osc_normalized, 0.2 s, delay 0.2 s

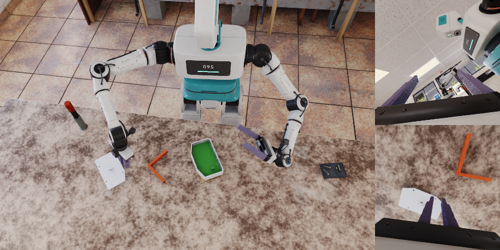R 513 -397 851, 8 -11 -99, 62 78 -4, 24. L 420 174 1038, -12 -78 61, -90 -18 -40, 128. Base. Camera 1091 85 2176, -53 -12 -84, -11 99 -7

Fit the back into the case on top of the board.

[0.015, -0.201, -0.083, 0.011, -0.029, -0.140, 0.62, 0.000, 0.000, 0.000, 0.000, 0.000, 0.000, -1.00, 0.000, 0.000, 0.000]
